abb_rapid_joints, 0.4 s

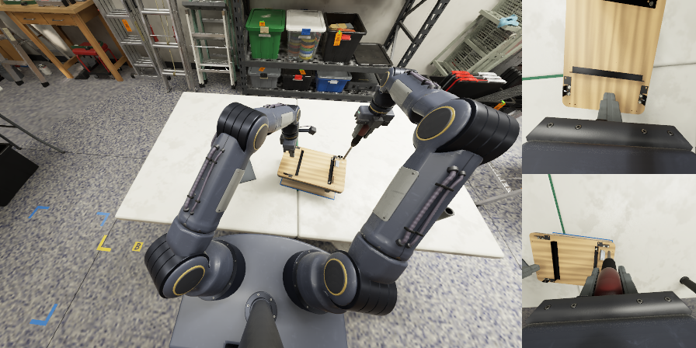R joints 4 41 -11 61 -13 74 -8, 585 -347 280, 1 1 -100, -1 -100 -1, 34. L joints -35 69 -20 60 15 58 98, 560 -92 152, -4 -20 -98, -98 18 0, 0. Torso joints 560. Base. Camera 43 5 798, 52 5 -85, 10 -100 0
T_ROB_R: MoveAbsJ [3.5,40.9,-10.8,61.0,-12.8,74.4,-8.4], vmax, fine, tool0;
T_ROB_R: g_MoveTo 34.0;
T_ROB_L: MoveAbsJ [-34.9,69.3,-20.1,60.2,14.6,58.3,98.3], vmax, fine, tool0;
T_ROB_L: g_MoveTo 0.0;
Set_torso [559.5];
Set_base [0.0,0.0,0.0];

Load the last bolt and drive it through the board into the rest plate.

T_ROB_R: MoveAbsJ [3.5,40.8,-10.8,60.9,-12.8,74.5,-8.4], vmax, fine, tool0;
T_ROB_R: g_MoveTo 0.3;
Set_base [0.0,0.1,0.0];
